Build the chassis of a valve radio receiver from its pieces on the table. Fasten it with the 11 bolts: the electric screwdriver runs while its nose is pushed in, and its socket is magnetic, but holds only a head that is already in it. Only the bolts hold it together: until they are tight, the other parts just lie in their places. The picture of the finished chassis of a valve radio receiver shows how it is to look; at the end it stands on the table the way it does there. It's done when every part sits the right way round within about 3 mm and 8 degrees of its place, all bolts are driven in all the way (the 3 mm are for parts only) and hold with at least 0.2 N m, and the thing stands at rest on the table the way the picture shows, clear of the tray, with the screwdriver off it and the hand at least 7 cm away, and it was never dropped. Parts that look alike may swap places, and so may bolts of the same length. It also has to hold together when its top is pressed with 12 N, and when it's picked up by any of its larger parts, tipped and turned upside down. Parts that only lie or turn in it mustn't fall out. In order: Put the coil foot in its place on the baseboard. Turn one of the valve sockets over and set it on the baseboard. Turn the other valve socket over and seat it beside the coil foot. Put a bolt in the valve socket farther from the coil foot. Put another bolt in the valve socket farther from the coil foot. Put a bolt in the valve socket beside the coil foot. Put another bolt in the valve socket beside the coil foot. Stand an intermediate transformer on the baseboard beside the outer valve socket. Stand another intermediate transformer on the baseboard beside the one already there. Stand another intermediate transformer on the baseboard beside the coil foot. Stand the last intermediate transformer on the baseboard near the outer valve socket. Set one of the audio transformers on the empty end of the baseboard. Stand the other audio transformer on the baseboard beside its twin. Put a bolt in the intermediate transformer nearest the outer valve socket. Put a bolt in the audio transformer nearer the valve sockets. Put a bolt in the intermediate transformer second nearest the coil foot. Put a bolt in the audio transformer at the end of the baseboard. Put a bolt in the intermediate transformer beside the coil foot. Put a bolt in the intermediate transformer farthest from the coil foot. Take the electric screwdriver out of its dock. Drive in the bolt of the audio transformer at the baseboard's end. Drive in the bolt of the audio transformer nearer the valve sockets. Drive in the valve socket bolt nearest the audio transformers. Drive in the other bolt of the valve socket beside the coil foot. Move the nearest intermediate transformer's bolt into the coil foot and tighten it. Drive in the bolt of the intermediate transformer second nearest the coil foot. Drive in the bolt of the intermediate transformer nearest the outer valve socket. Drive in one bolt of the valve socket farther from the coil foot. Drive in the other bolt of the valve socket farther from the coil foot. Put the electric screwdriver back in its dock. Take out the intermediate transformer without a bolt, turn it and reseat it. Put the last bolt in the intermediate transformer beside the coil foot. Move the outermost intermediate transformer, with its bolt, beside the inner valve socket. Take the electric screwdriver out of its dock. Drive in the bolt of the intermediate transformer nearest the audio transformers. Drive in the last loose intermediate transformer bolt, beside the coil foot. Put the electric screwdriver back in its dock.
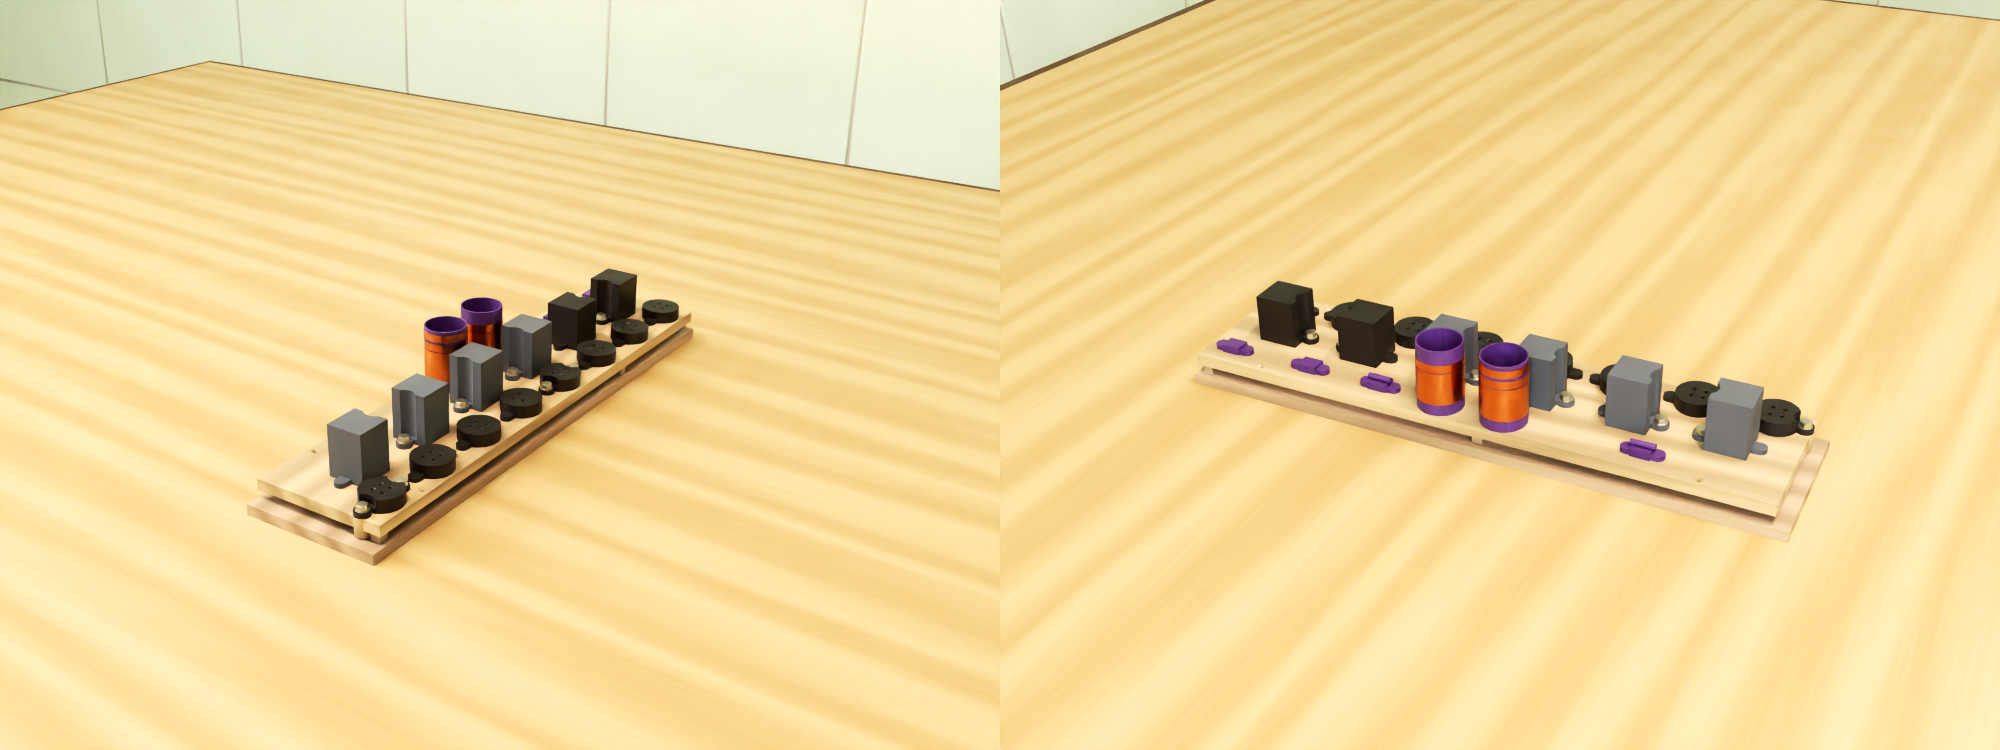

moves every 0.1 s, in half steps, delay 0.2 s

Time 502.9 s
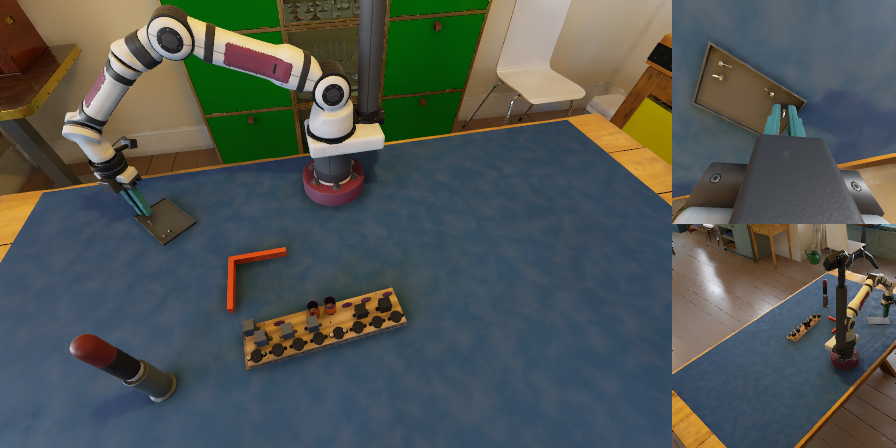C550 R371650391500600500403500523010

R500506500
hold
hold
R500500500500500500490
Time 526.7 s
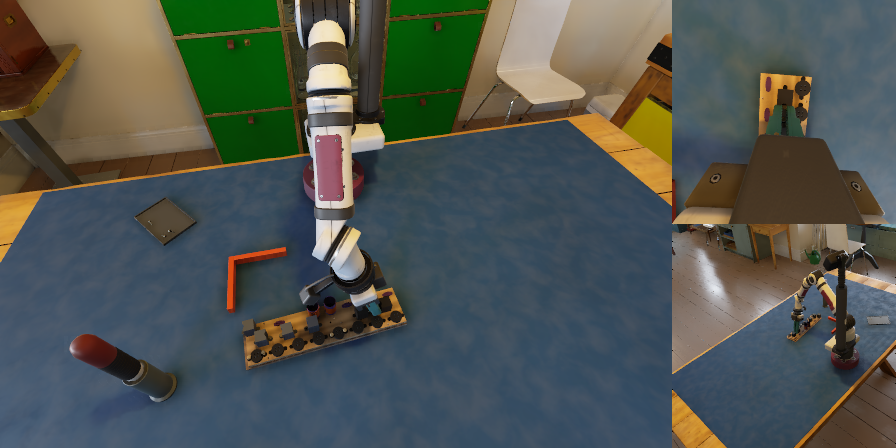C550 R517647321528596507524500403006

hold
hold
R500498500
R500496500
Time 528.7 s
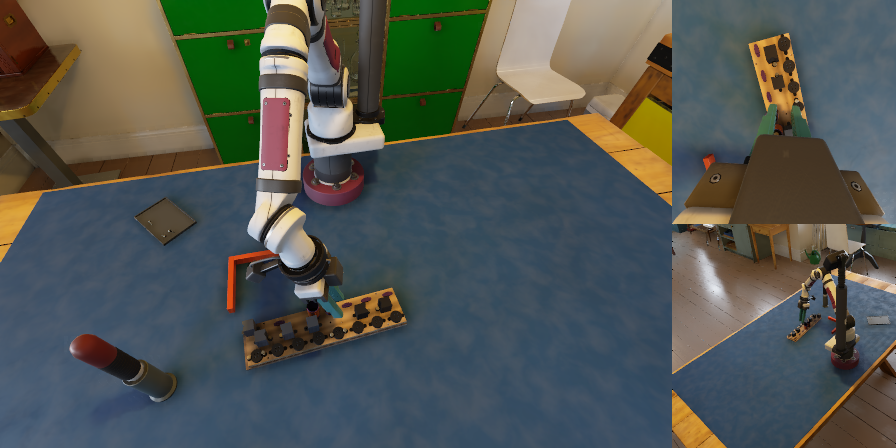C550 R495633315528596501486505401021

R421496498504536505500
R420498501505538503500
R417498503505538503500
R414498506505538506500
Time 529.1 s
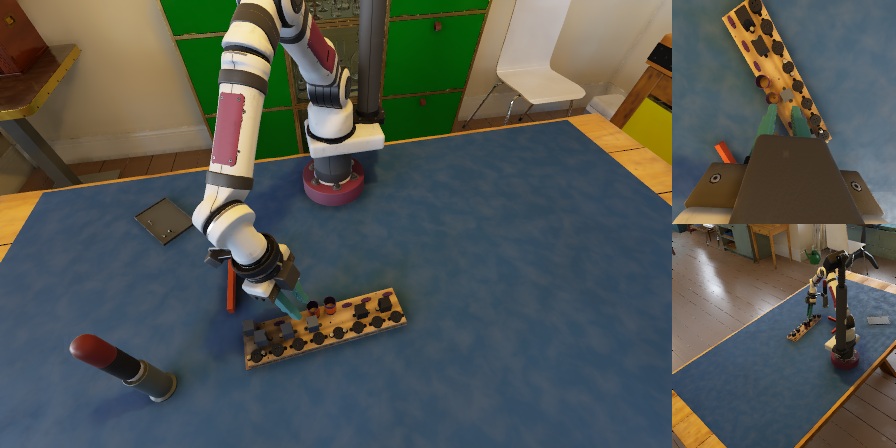C550 R480632315526597498463508407021

R414502512505538506500
R413504514505536503500
R415504516505536503500
R416502517505538506500
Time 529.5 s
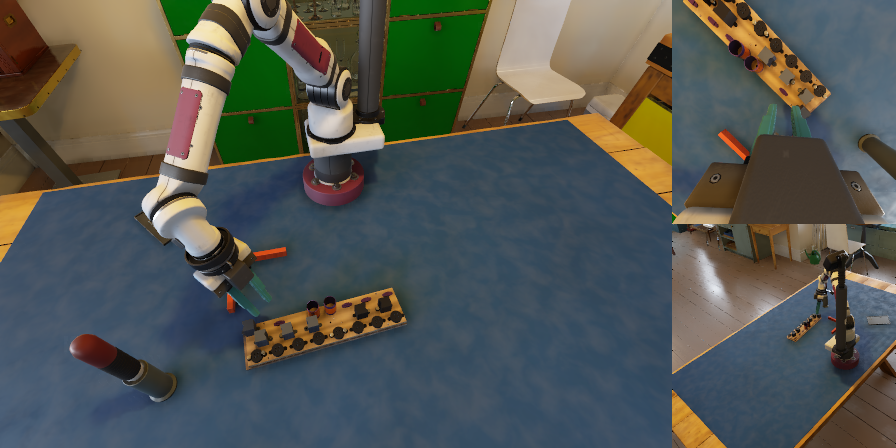C550 R462632316522597495439510422021

R418504523507538505500
R418502526507536505500
R419502531505536503500
R420504535504538505500
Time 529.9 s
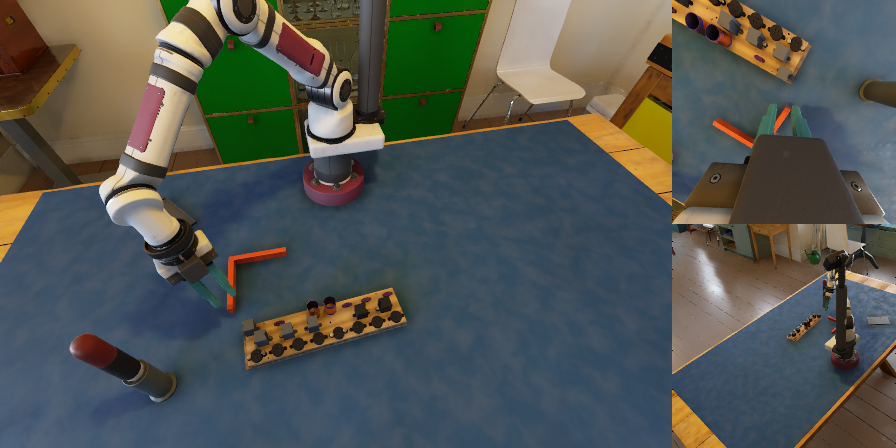C550 R444632321519598493419512442021

R422508538505538506500
R423508542507538505500
R424506547507536505500
R427508553507536505500
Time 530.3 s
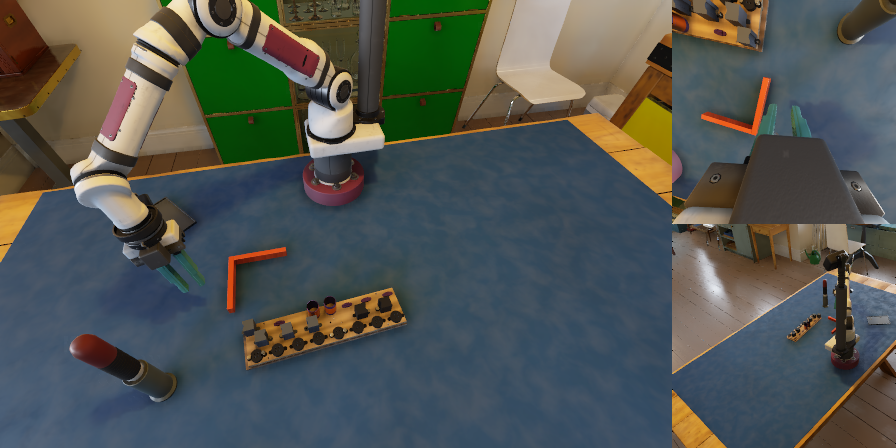C550 R427633328514599492406511467021

R427508553507538505500
R427508553505538503500
R429510559505538503500
R432512562507536505500
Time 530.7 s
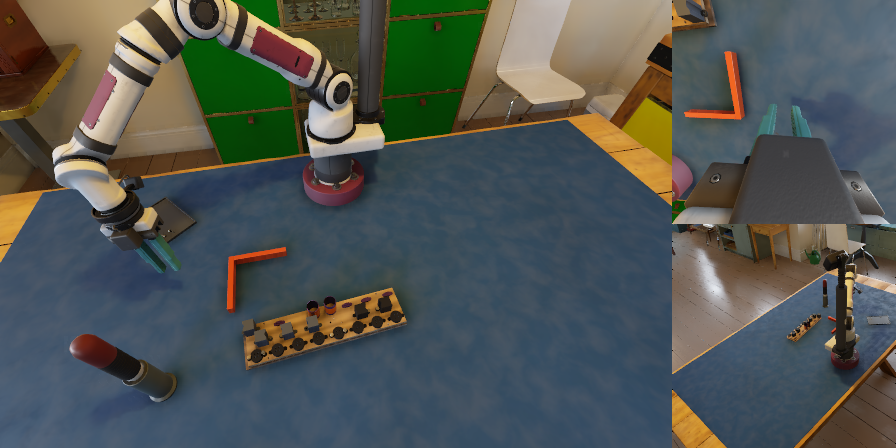C550 R411635339510599493401510494021

R435510566507536505500
R439510571507538505500
R440512572505538503500
R440514575505536503500
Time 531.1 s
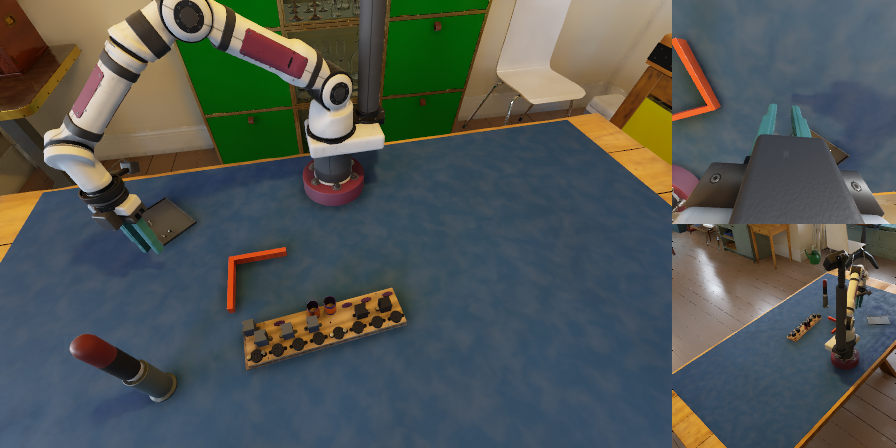C550 R397636353506600494403508522021

R444516577507536505500
R447520580507538505500
R451528582507538505500
R455532581507534505500
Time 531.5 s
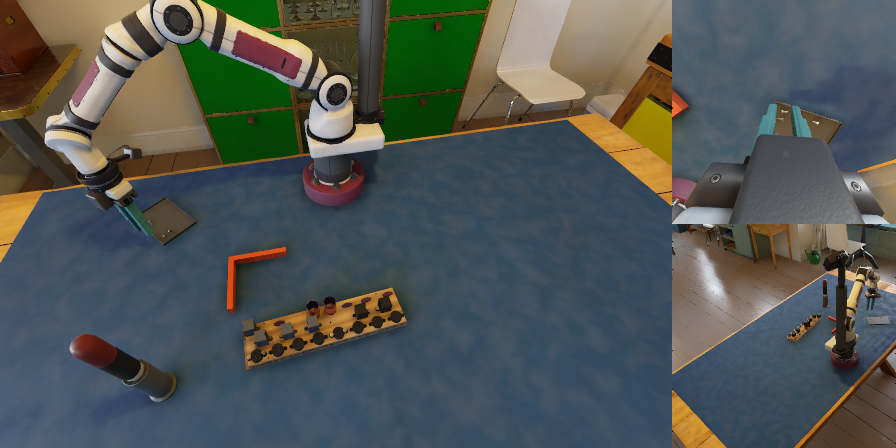C550 R383640371503600497414504551021

R470536561505526503500
R485538536503516503500
R493526516501508502500
hold
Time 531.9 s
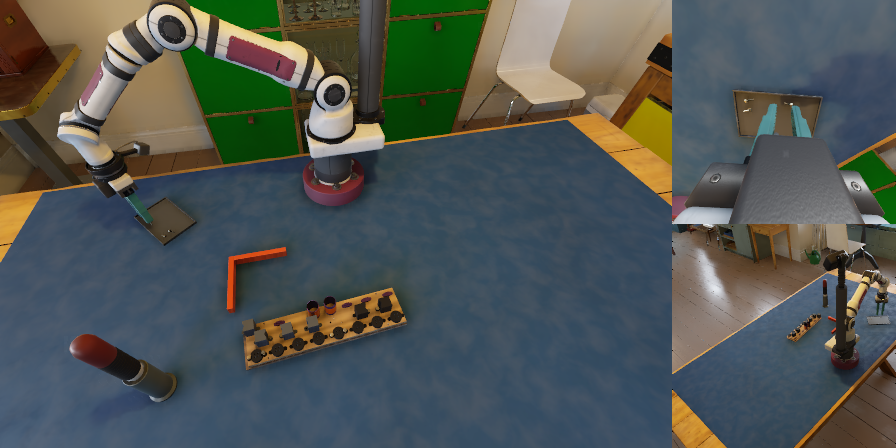C550 R376648384501600499426501567021

R500502500501500502500
hold
hold
hold
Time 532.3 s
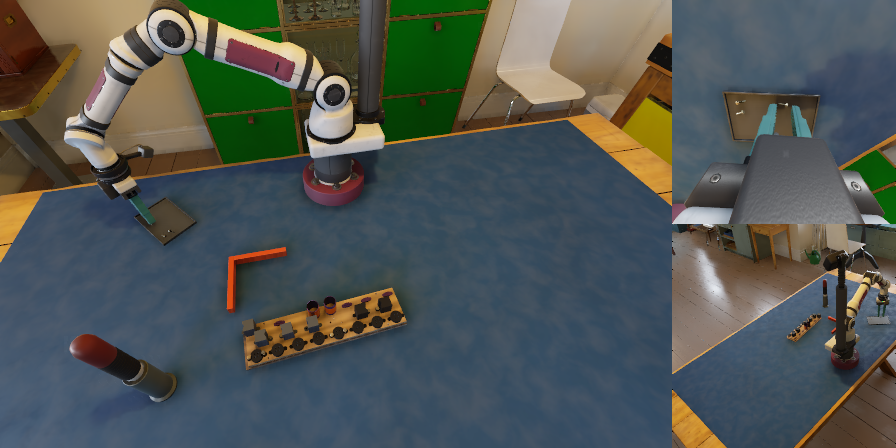C550 R376649385500600500427500568021

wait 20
R500502500
R500506500
R502508499
R503510500
R501510502
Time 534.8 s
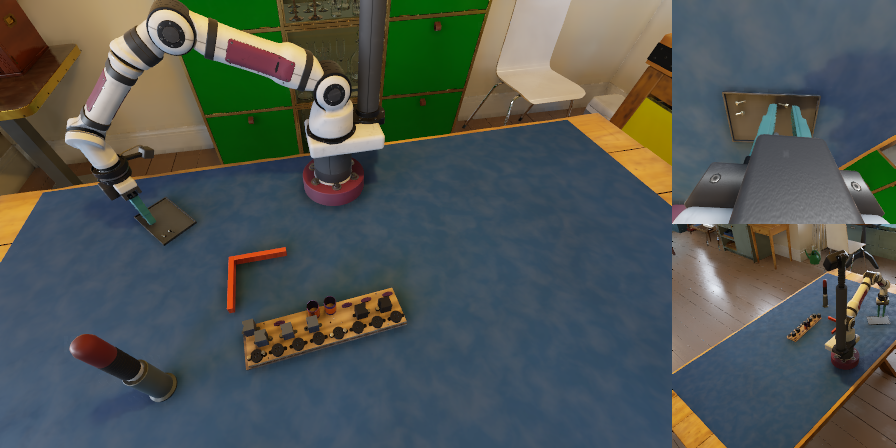C550 R376650385500600500427500568021

R501508502
R501506502
hold
R500502500
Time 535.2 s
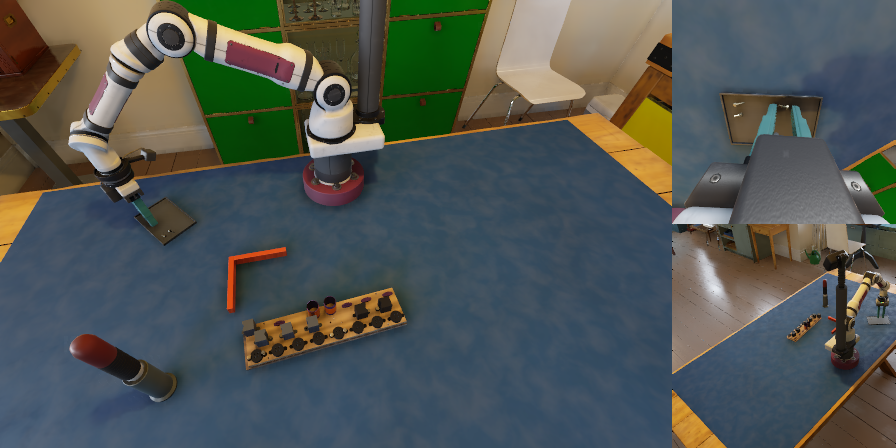C550 R377651385500600500427500568021

R500500500500500500497
hold
R500500500
R500500500500500500497
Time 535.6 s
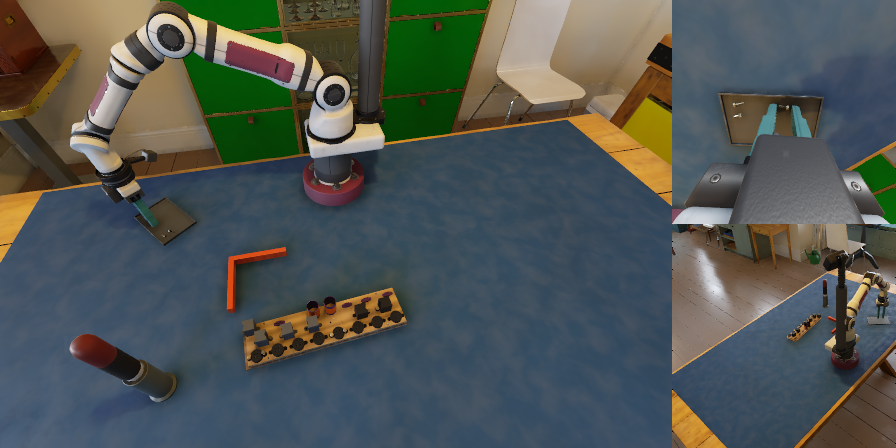C550 R377652385500600500427500568019

hold
R500500500500500500497
hold
hold
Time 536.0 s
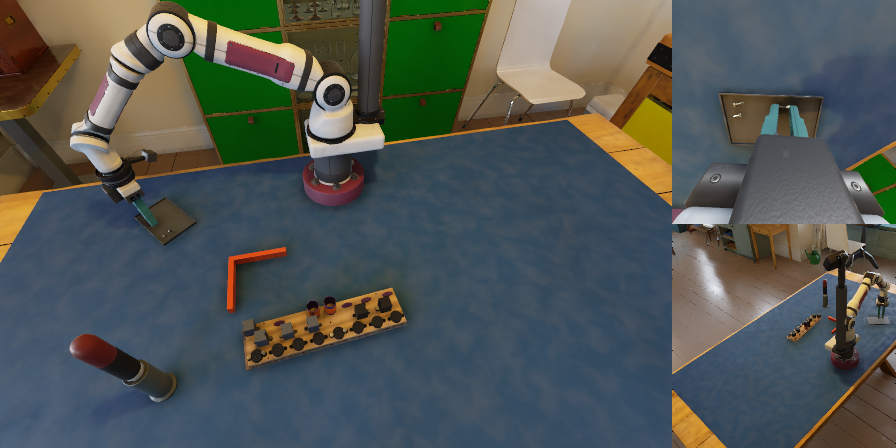C550 R377652385500600500427500568014

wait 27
R505486493
R514466486
R534460469500502500500
R559468452500506500500
R577480439499506498500
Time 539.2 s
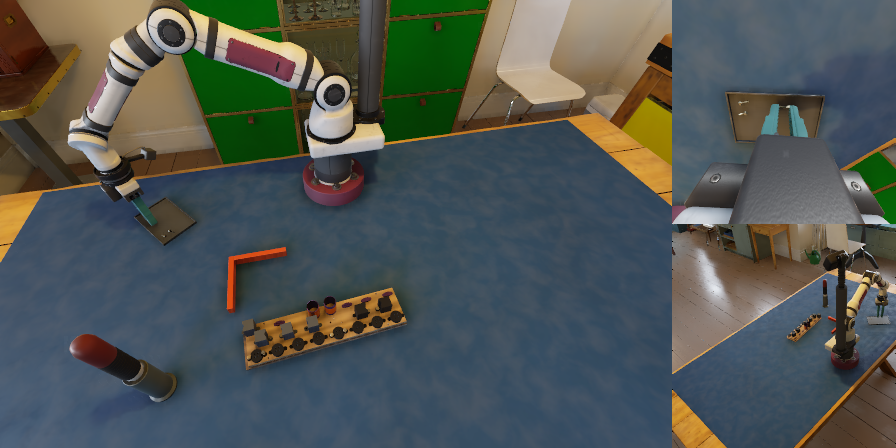C550 R378649384500600500427500568014

R584488436500506497500
R584498436500508497500
R584504436500508497500
R583510434499506498500
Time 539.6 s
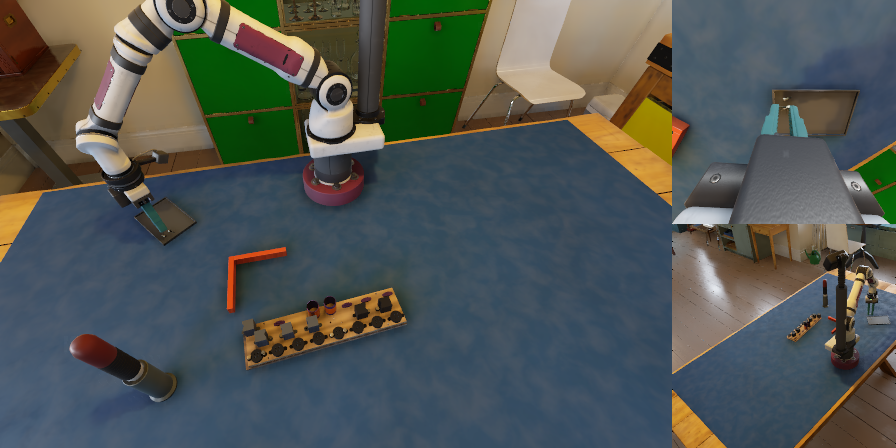C550 R393643372499600500429499571014

R579518435499506498500
R564526445499506498500
R542534463
R523532481
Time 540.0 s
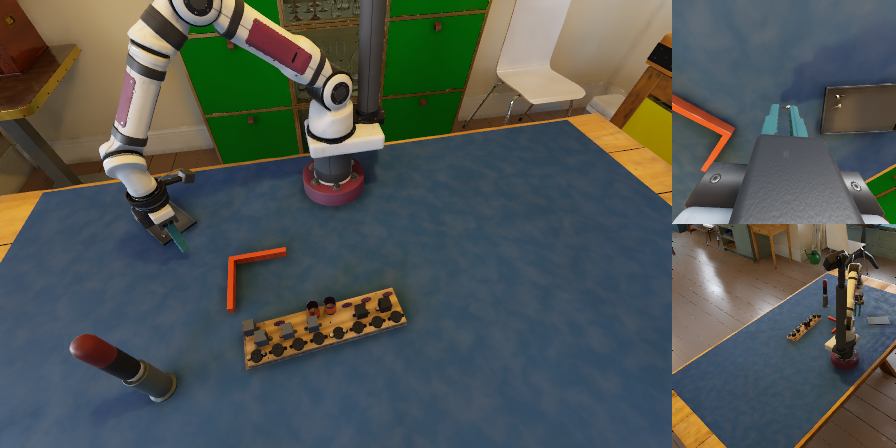C550 R410646358499600500433499574014

R508524491
R500514497
R499506498
R500502500
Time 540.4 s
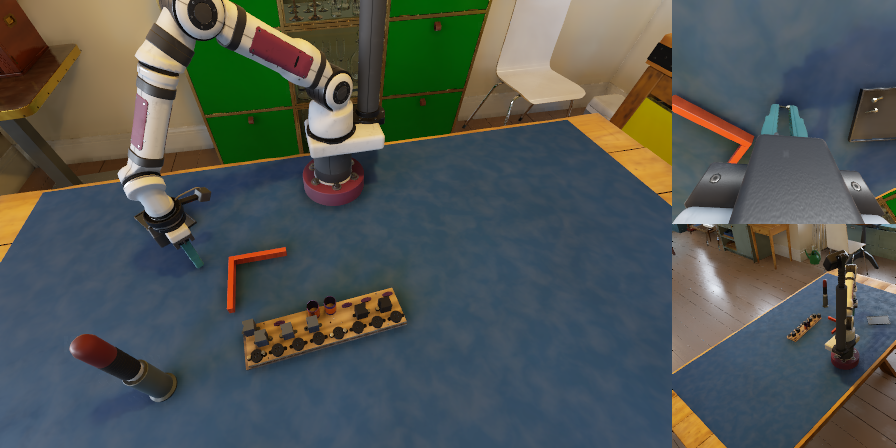C550 R416652353500600500434499575014

hold
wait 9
R500500500500500500506
hold
hold
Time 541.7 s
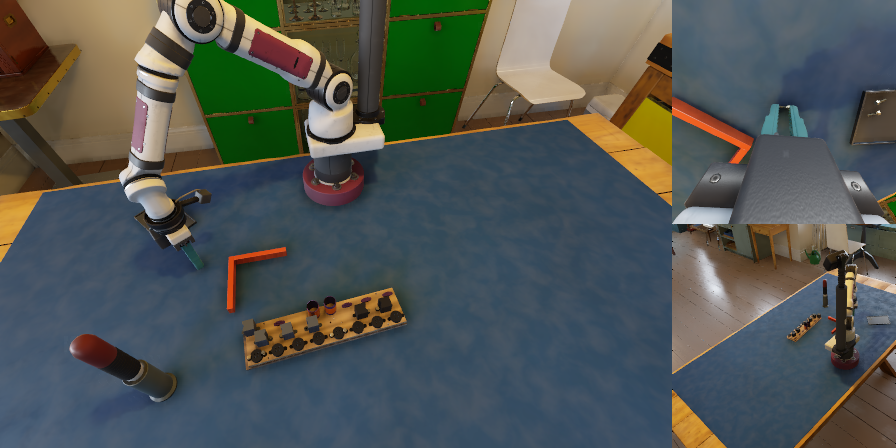C550 R416653352500600500434500575014

hold
hold
R500488500500504497500
R500470503499508493500
R500466503500514487500
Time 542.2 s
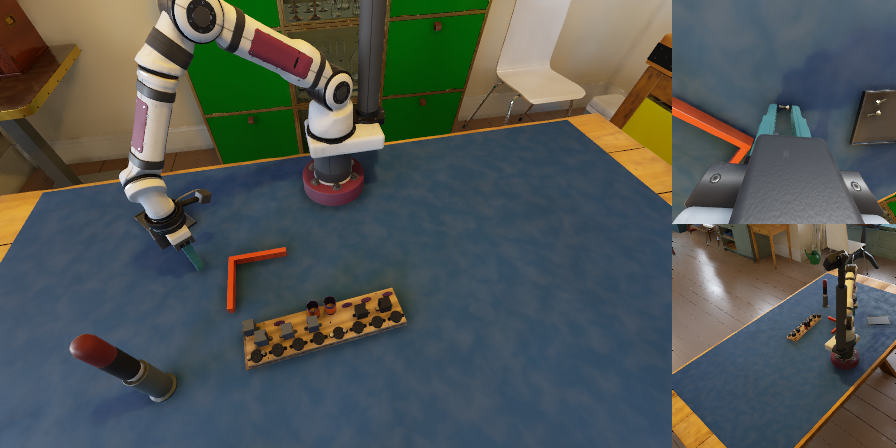C550 R416652352500600500435500576020

R500474503499520480497
R500484503498524478500
R500490503497526477500
R500494503498526476497
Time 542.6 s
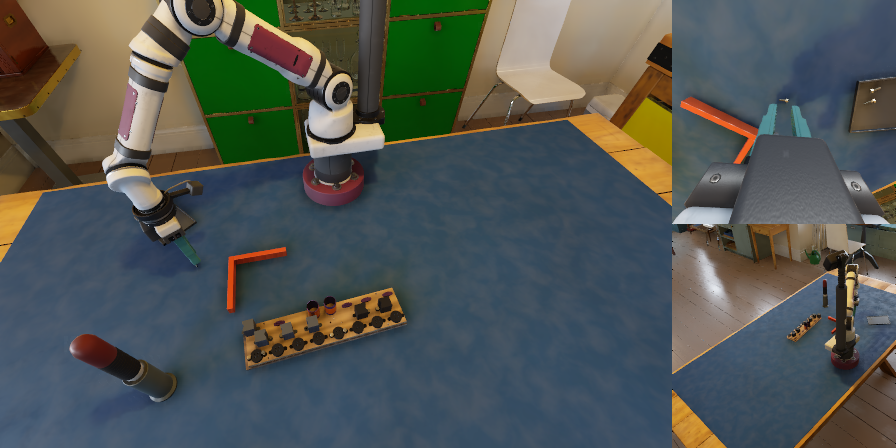C550 R416647353509600499443506582019

R500496503500528474500
R500496503498528476497
R500496503498526476500
R500498503498526476500
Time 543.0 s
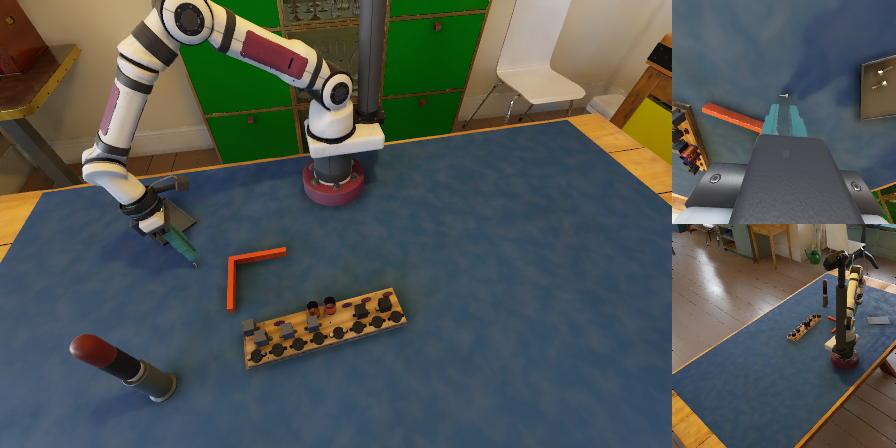C550 R416645354528596493465516592011

R498498501498528476500
R497498503498528476500
R497500503498526476500
R497500503497526477500
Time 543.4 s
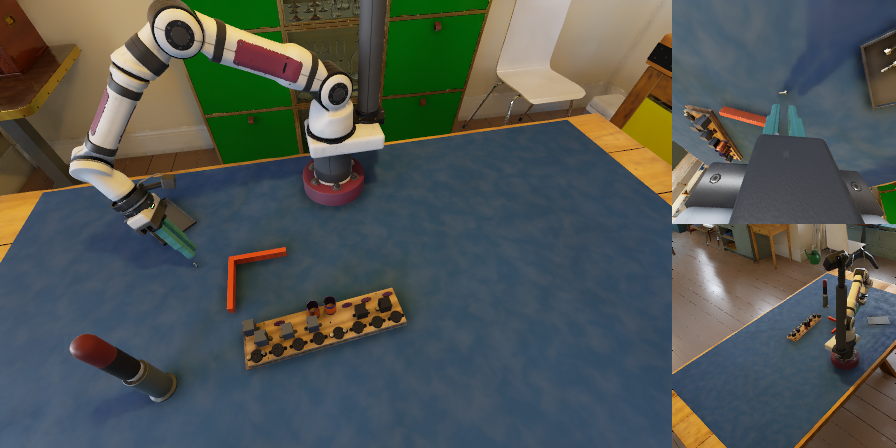C550 R416644354541590486485522596011

R497498503498528478500
R498498501499528477500
R498500501498526476500
R497502503498526476500
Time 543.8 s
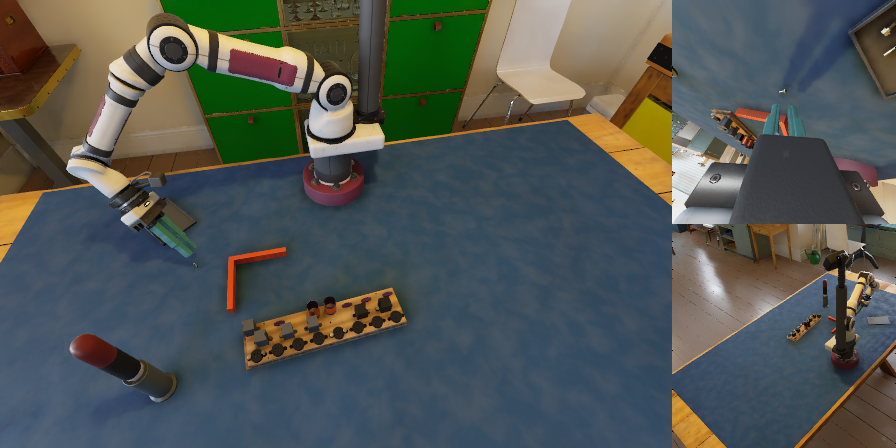C550 R415644355552582475509524597011

R497502503498526476500
R496502501498528476500
R494502502498528476500
R494502502497526477500
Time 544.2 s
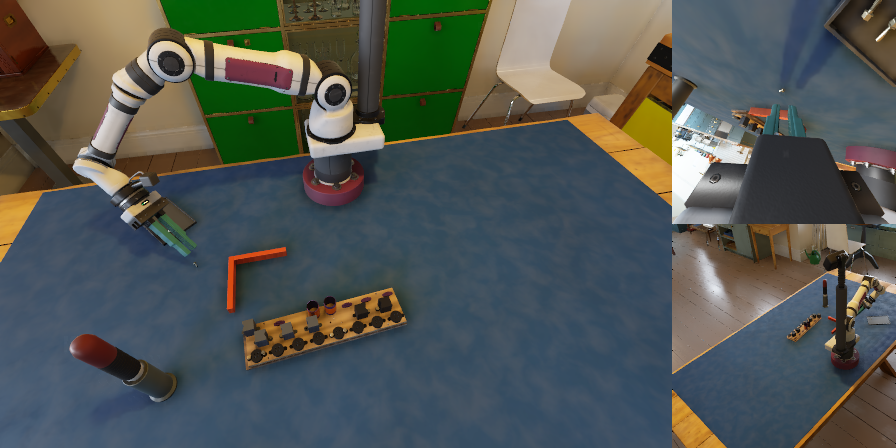C550 R414644355561569462534521592011

R493504501497526477500
R493504501498528476500
R494506502498528476500
R494506502499526477500
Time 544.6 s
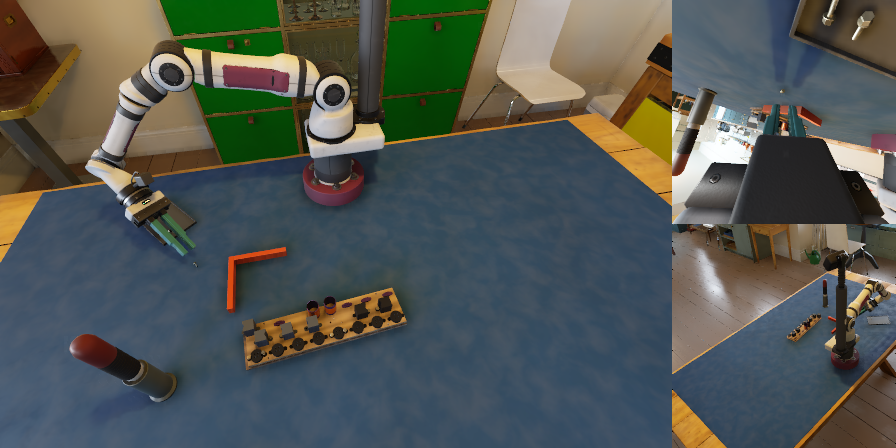C550 R413645355563557448555514582011

R494508499499526477500
R494512499498522481500
R496518501499516486500
R496516501500510490500
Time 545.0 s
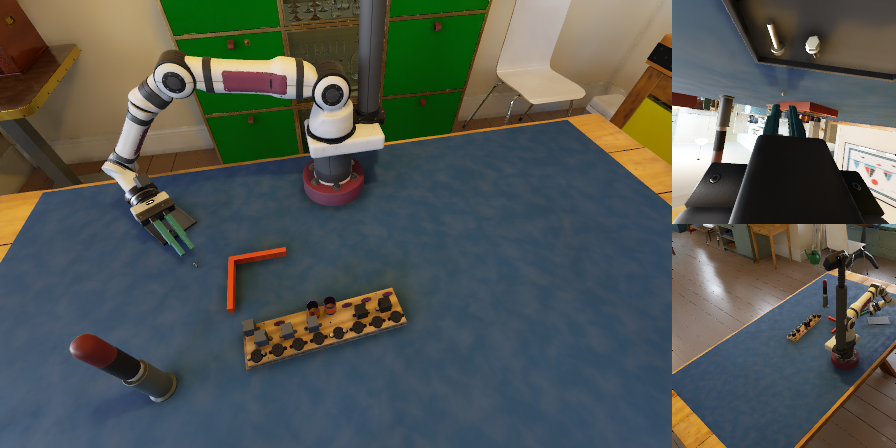C550 R412646356561547437570504571011

hold
R500500500500502500500
hold
R500500500
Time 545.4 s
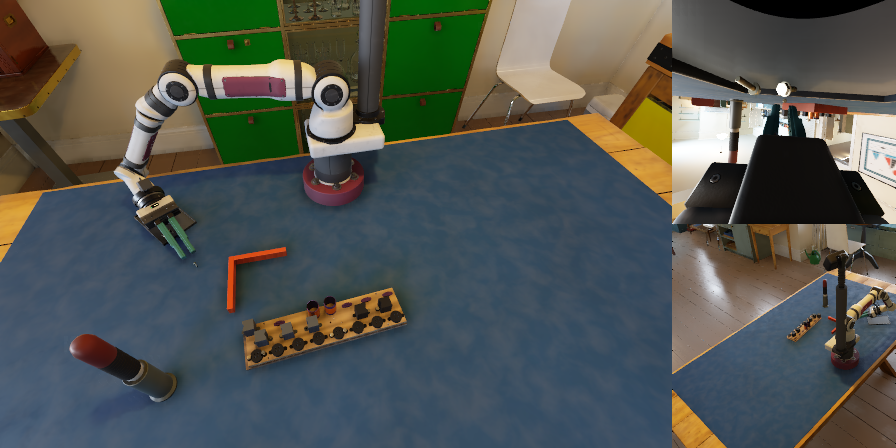C550 R411649356559542431576499565011

hold
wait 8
R503502497500502500500
R506504495500506500500
R508504494
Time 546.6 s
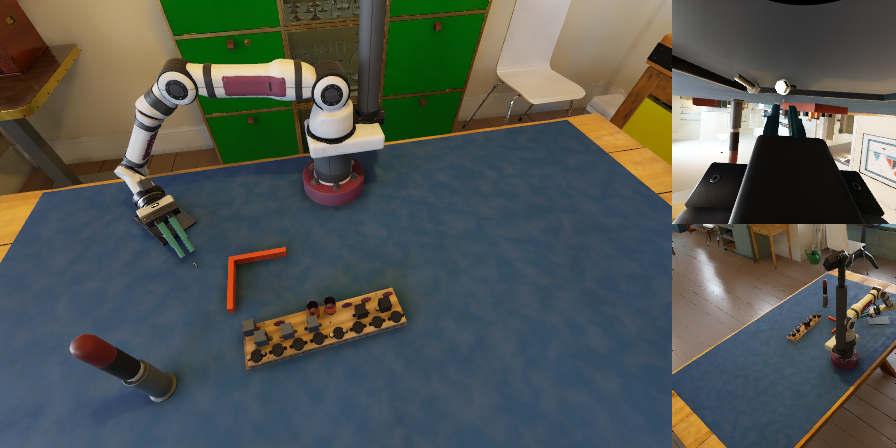C550 R411649356559542431576500565011

R509504492
R508506491
R505506491
R504506492
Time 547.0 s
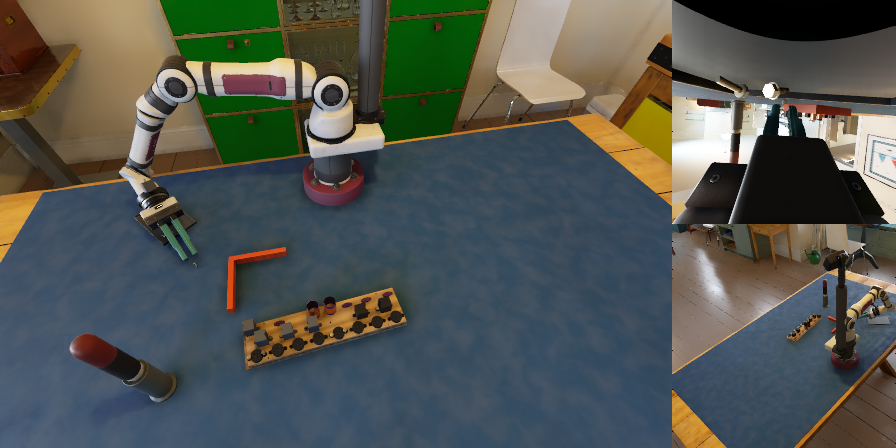C550 R412649354557542429578500563011

R506506492
R508504494
R505504493
R503502495
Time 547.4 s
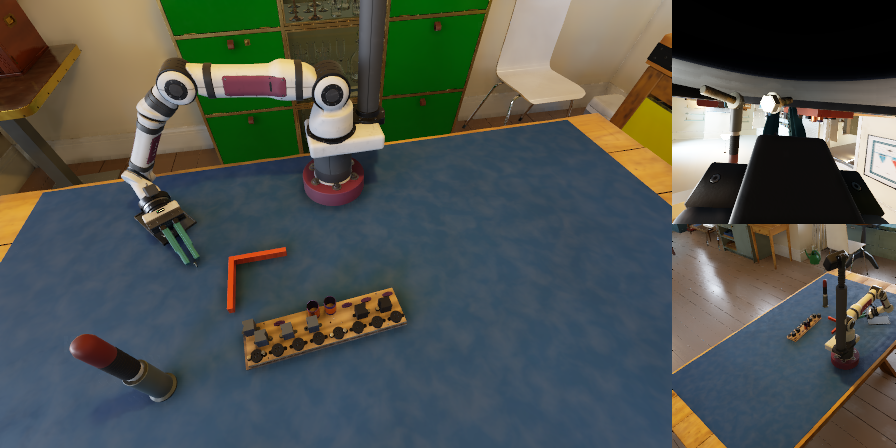C550 R414651352557542430578500563011

R502502496
hold
R502502499
R502502499500500500489
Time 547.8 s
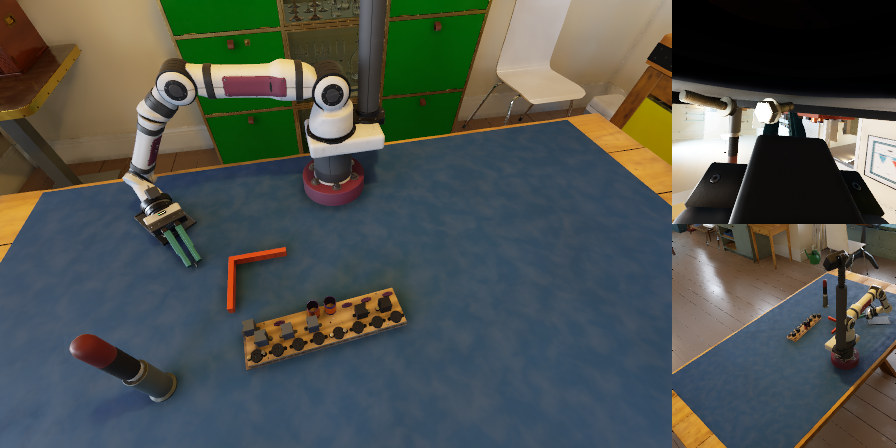C550 R414651351557542430578500563011

hold
hold
hold
hold
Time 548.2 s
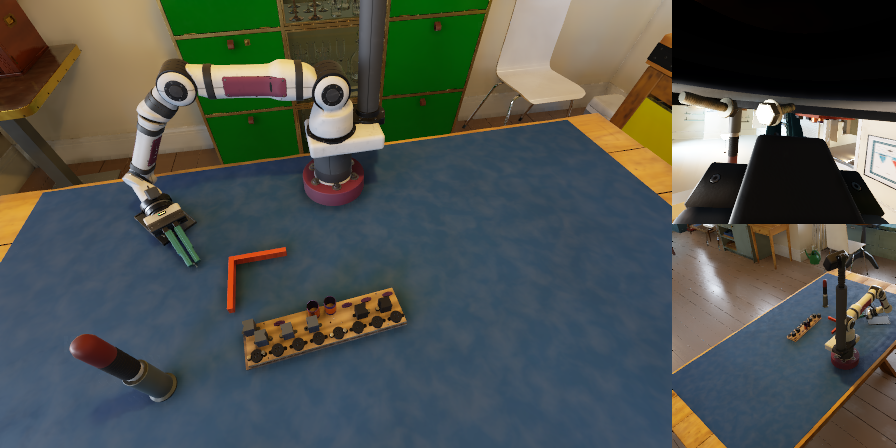C550 R414651351557542429578500563005

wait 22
R504496499498498501500
R513480497497494505500
R522468495495488509500
R533472493491480515500
R545480492490474519500
R548484492488470520500
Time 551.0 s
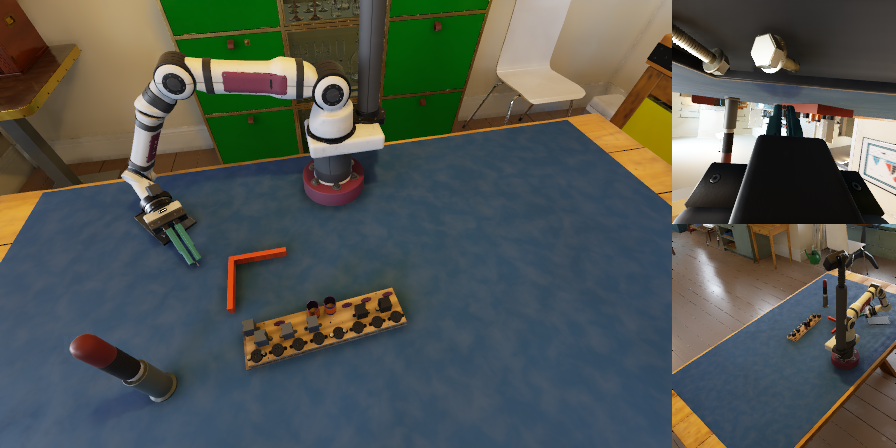C550 R417648351558543431575504566005

R548486492487468519500
R548488492485470520500
R546490493485470520500
R543492493484470518500
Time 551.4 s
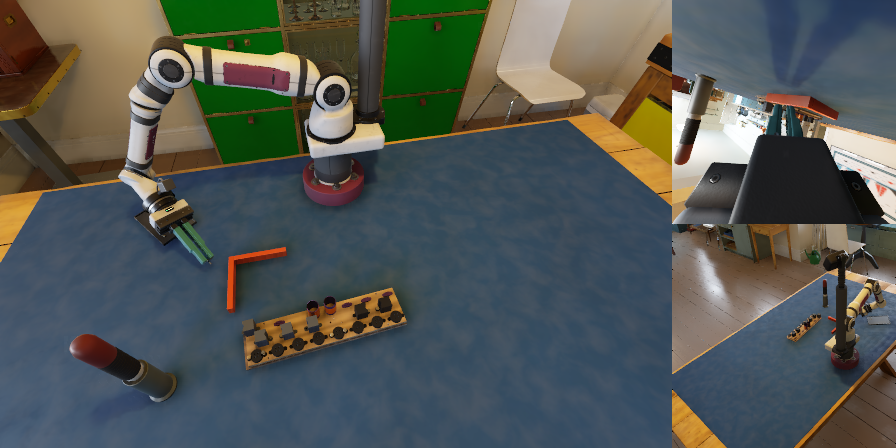C550 R428644348566547441556522580005

R541494493486470517500
R539494494486470517500
R537494495484470518500
R534494498483470517500
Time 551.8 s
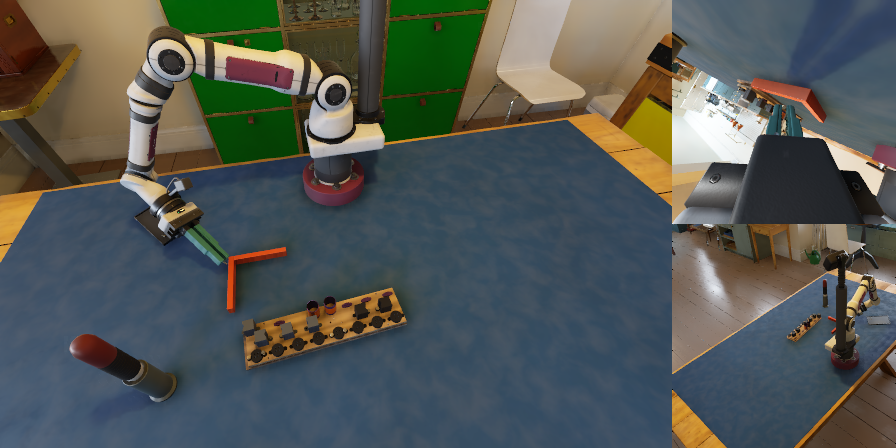C550 R437642347570550449536536586005

R533494499483470517500
R532496497483470517500
R530496496484472516500
R529496497484472516500
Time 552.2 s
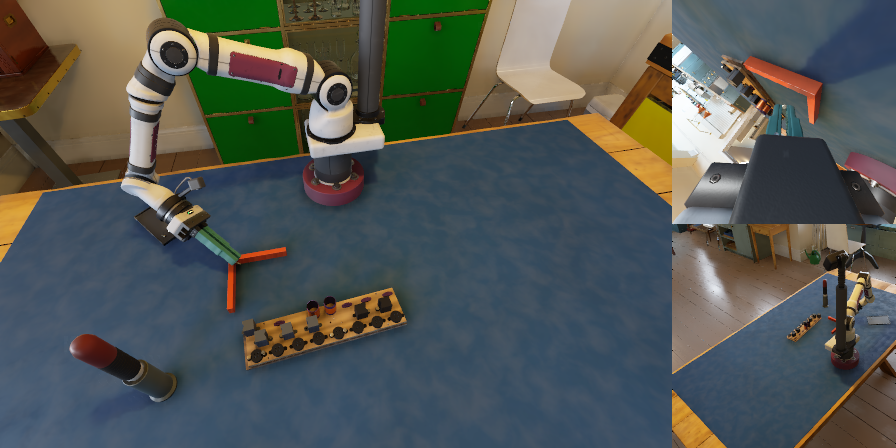C550 R444641346573554459511551586005

R527496498481470515500
R527496498481470515500
R523496497483470514500
R523498497483470514500
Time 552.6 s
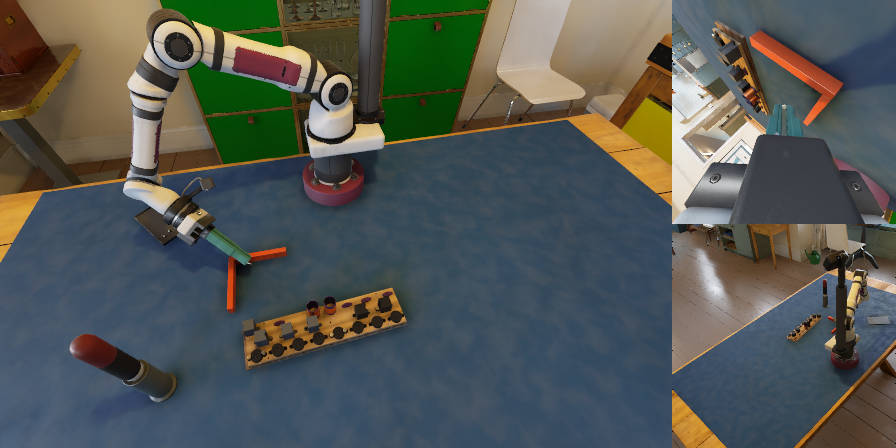C550 R451640346574559467486561578005

R522498498483470514500
R520496496482470512500
R519496495482470512500
R517498496482470512500
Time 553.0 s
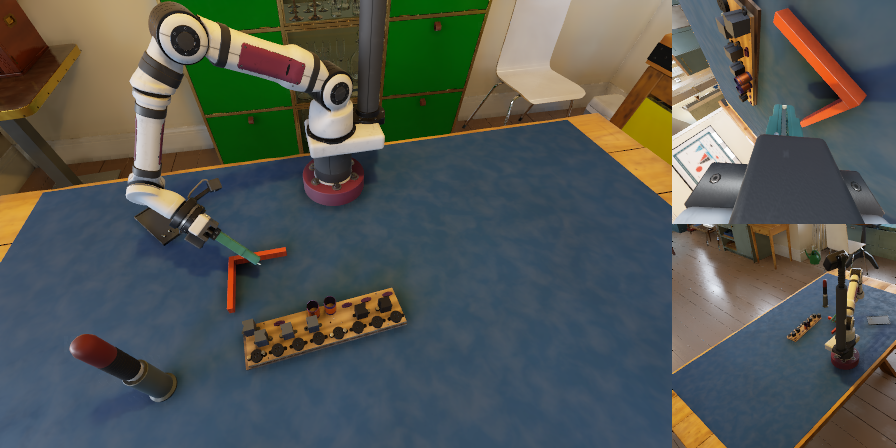C550 R456640345574563476463567564005

R516498494482470512500
R515498493482470512500
R515498493480470511500
R515498493480470511500
